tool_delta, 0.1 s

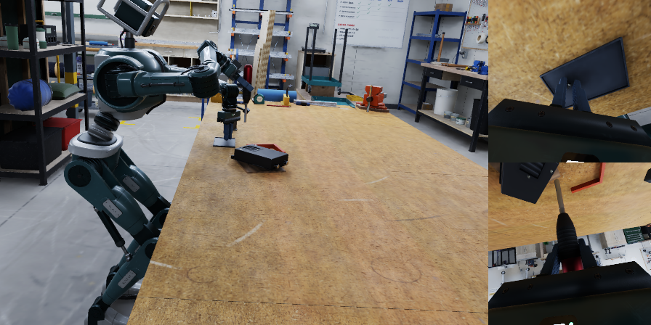R 32 225 1692, 78 62 14, -19 0 98, 33. L -43 489 1944, 0 100 0, -62 0 -79, 13. Base. Camera 511, 2 30 95, 100 -6 0

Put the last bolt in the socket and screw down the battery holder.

R499500499500500500467 L500500494500500500500 B500500500
